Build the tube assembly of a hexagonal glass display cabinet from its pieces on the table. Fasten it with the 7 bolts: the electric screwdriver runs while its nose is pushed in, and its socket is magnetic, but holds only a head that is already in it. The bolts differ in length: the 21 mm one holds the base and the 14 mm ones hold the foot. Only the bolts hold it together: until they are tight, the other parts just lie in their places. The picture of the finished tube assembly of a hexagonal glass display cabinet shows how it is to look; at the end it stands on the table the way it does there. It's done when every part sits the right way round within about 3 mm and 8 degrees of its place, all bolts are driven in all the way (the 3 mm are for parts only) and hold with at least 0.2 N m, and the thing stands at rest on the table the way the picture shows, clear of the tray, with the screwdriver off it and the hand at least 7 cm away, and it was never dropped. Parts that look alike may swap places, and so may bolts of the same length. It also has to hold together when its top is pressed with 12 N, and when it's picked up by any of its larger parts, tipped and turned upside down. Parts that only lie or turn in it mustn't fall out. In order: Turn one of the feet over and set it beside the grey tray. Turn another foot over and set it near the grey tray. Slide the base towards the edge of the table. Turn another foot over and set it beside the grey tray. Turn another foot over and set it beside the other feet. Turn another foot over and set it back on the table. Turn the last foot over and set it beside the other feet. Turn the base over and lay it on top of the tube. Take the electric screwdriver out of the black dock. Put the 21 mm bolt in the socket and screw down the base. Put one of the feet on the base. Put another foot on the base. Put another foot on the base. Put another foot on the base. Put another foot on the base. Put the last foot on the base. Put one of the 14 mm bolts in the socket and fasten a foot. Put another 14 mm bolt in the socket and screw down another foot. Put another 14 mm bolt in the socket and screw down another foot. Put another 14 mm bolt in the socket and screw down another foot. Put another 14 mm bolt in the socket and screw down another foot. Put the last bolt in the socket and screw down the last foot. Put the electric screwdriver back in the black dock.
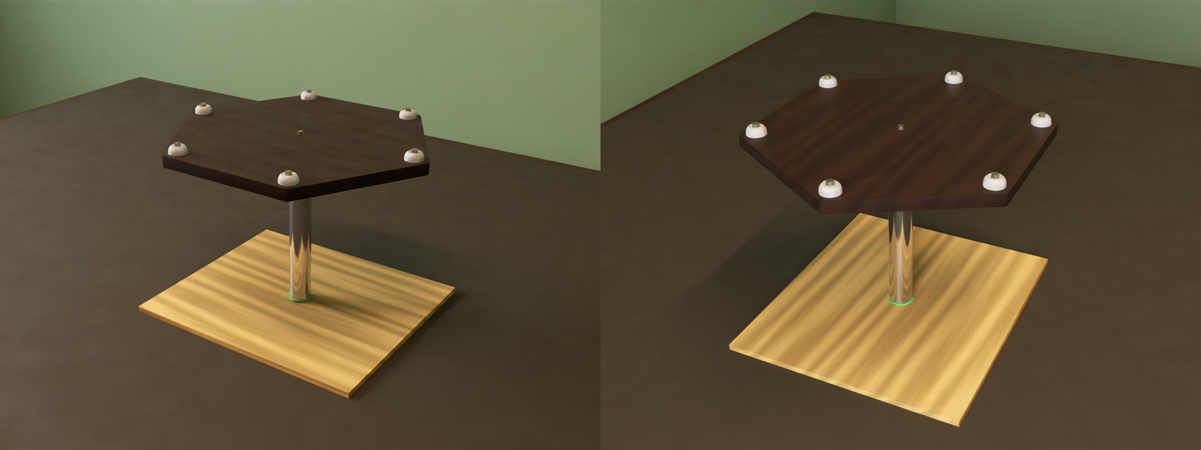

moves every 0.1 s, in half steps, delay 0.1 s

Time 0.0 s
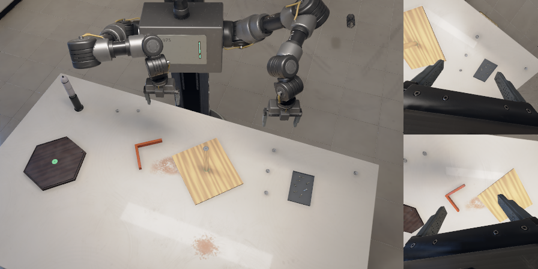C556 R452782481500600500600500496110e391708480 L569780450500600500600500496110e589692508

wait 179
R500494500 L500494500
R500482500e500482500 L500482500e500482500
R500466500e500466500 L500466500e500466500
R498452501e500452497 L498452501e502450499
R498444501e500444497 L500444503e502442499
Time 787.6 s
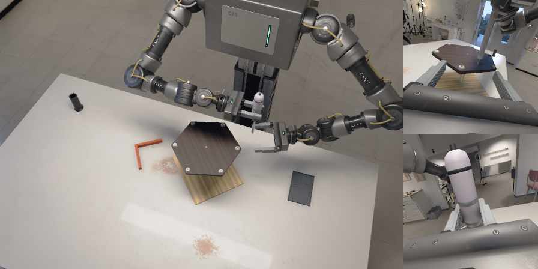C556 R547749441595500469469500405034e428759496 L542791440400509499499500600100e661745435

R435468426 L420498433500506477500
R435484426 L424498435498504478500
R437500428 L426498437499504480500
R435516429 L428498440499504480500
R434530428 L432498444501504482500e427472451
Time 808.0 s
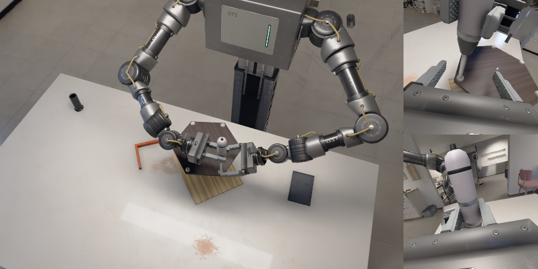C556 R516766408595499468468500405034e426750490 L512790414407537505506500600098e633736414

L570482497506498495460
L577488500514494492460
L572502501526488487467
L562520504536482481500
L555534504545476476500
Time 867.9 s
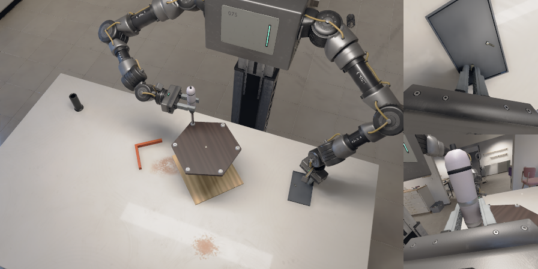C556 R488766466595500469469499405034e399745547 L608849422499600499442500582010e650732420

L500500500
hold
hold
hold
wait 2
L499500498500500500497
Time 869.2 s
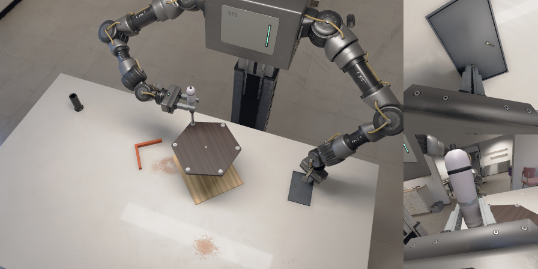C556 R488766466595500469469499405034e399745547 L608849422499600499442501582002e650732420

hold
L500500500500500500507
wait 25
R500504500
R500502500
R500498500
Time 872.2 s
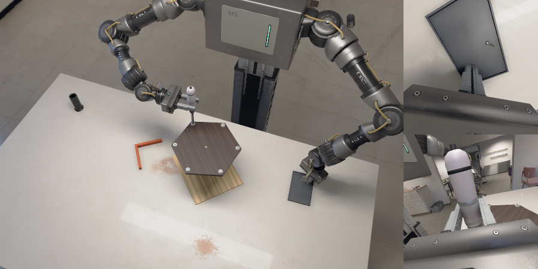C556 R488766466595500469469499405034e399745547 L608849422499600499442501582002e650732420

R500496500502496499500
R501496502502494499500
R501494502500494500500
R501490502500494500500
R503478500 L500496500
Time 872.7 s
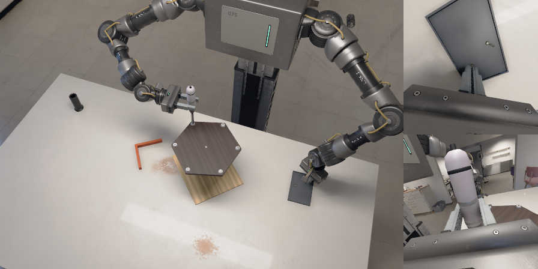C556 R488765466596500472472500404034e398744546 L608849422499600499442501582002e650732421

R503468497 L500492500
R514462489 L500482500
R524458476 L498472501
R543458458 L488462504499504508500
R559460442 L475452510499508518500
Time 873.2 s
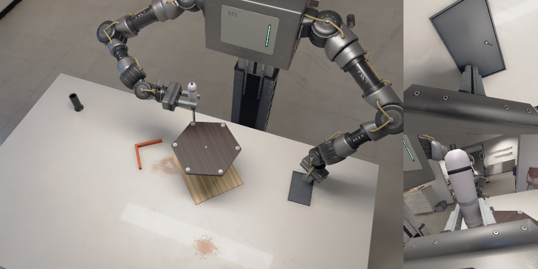C556 R491758464596500473473500404034e398743542 L608846422499600499442501582002e652730421

R572466434500502500500 L457448517498512530500
R578470432 L442450527497516541500
R579472436 L425450535493520552500
R580474443500502500500 L413444539491524562500
R586478451500504500500 L407440541486524565500
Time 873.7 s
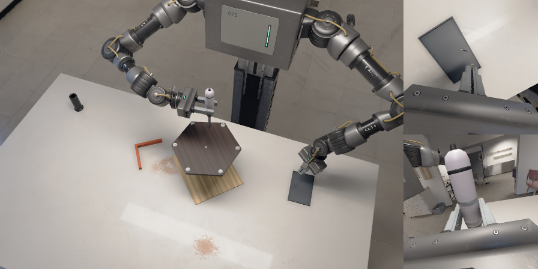C556 R508750448596500473473500404034e406750521 L596834427472596498454488588002e663725427

R594482455 L407438541483522568500e534510539
R599490466 L415440541482520566500
R600498478500504500500 L419442540481518562500
R600510499 L419440543478516562500
R596522520500504500500e559538471 L419436543476514563500
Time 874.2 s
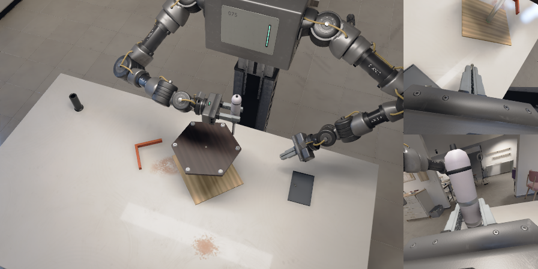C556 R531747437596500471471500404034e420756502 L574819437426567497480482596002e671728436

R583528536 L422434540475512561500
R564528544 L428436535477508557500
R544524542500502500500 L434442530481506546500
R527518530 L442446524485504535500e468542495
R514510520 L451456516490502523500
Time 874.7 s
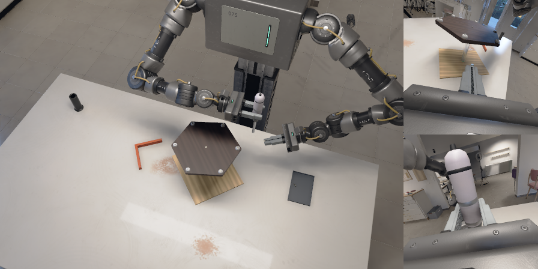C556 R550753445595500469469500405034e432765499 L555803446403525496495495600002e666741438

L461466509
L474478503
R500500500 L483484501
L491492502
hold
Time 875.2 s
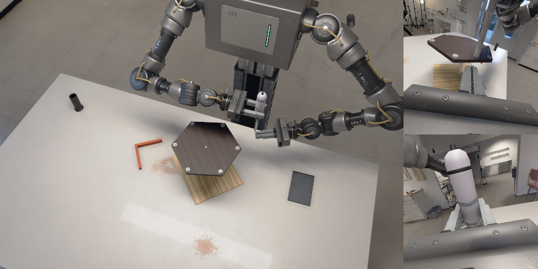C556 R552754447595500469469500405034e433767501 L547795448401515496496499600002e662745436

hold
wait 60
L498496501
L496490501
L496488501
L497488503
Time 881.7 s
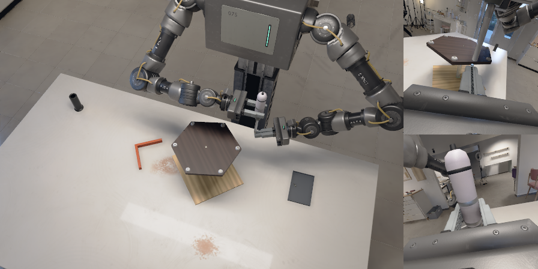C556 R552754447595500469469500405034e433767501 L546794448401515497496499600002e662745436

L500488503
L500490500
L500492500
L500494500
hold
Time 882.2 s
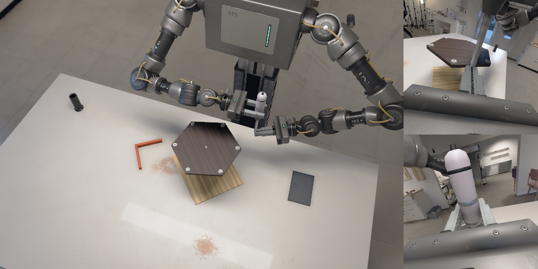C556 R552754447595500469469500405034e433767501 L545791448401515497496499600002e662744436

L498494501
L500492503
L500490503
L500490500
L500490500
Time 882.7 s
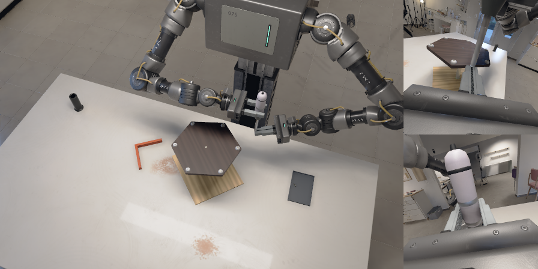C556 R552754447595500469469500405034e433767501 L546791449401516496496499600002e663743436

L500490500
hold
L498492501498500504500
L499492498499500506500
L497494500500500510500
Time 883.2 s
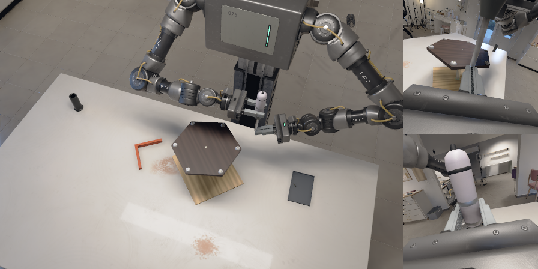C556 R552753447595500469469500405034e433767501 L546789449401515497496499600002e663742436

L498496501500500513500
L498496501500500516500
L497496500498500517500
L497496500500500516500
L498498501500500513500
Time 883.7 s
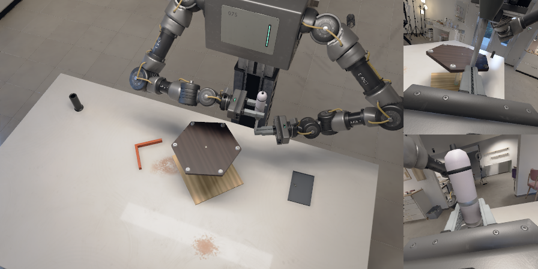C556 R552753447595500469469499405034e433767500 L545789448400504497497499600002e662746437

L498500501499500508500
L498504501
hold
hold
hold
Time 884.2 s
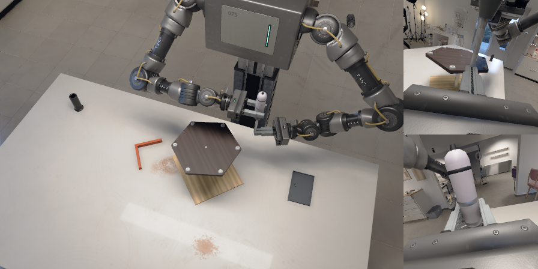C556 R552754447595501469469500405034e433767501 L545790448400499497497499600001e661748438

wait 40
L500500500501500502540
L500500500501500502540
L498500501500500500540
L498500501500500500540
L500500500500500500540
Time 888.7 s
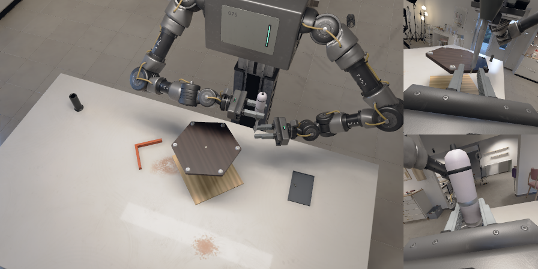C556 R552754447595500469469500405034e433767501 L545790448400499497497499600036e661749438

L501500502500500500540
L501500502500500500540
L501500502500500500528
L500500500
hold
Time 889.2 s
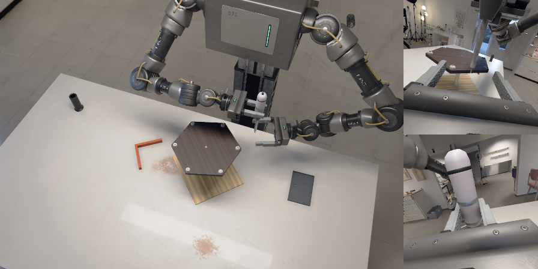C556 R552754447595500469469500405034e433767501 L545790448400499497497499600100e661749438

hold
L498500501
hold
L504500502
L511498501
L518498501
L523498500
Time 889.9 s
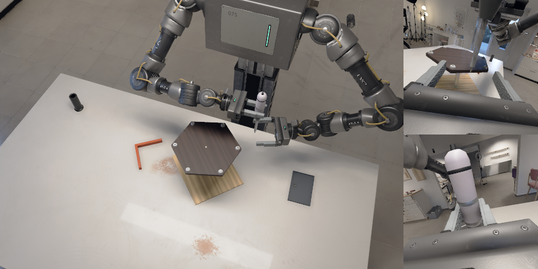C556 R552754447595500469469500405034e433767501 L546790448400499497497499600100e661748438

R497496500 L513494494499502496500
R491492495 L494484487499502493500
R473482486 L464472475498504488500e486472467
R454474475 L437466466499508486500
R435466465 L415464458498510481500
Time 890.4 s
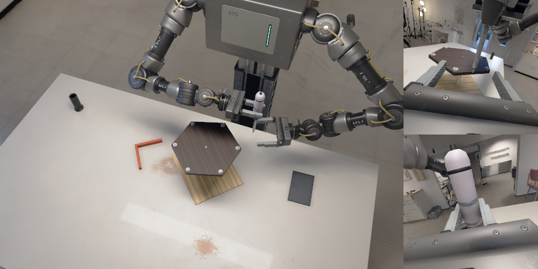C556 R549752445595500469469500405034e432765501 L544786445400505499499500600100e663744436

R422462458 L407470455498510478500
R413460452 L404474454498510478500
R409464448 L403484453498510478500
R410472446 L403492453498510478500e403468431
R413484449 L404502451498510478500
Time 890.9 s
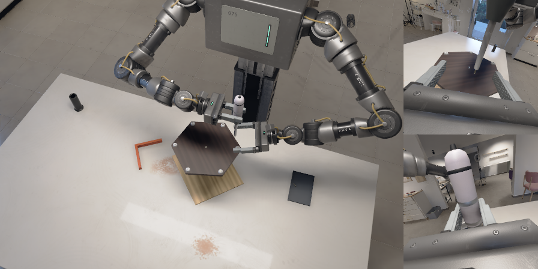C556 R531744435595500469469500405034e420754501 L523780435402520507507501600100e647738421

R414496451 L408510453498510478500
R414502451 L414518457498510478500
R413510449 L416528460496510480500
R409516448 L415540458496510480500
R412528448 L419542460498508481500
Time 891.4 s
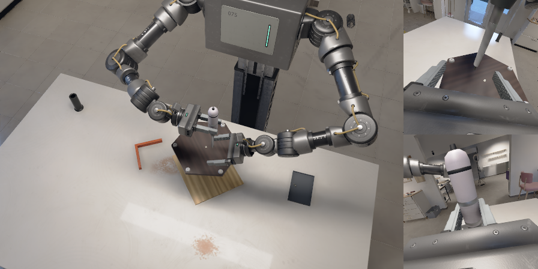C556 R506744421595500469469500405034e413746502 L498785422409539516517501598100e621731409

R417538451 L427540464499508483500
R426542457 L446532474499506486500
R435542460 L466522484498504491500
R455538472 L485510491
R475534484
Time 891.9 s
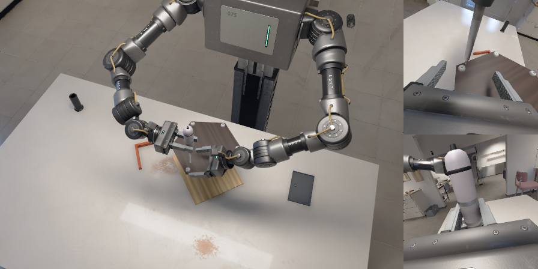C556 R486754410595500469469500405034e413742499 L483793415415549520523499597100e600730406

R491528495 L501500502
R499524498
R501518502
R500510503
R498504501
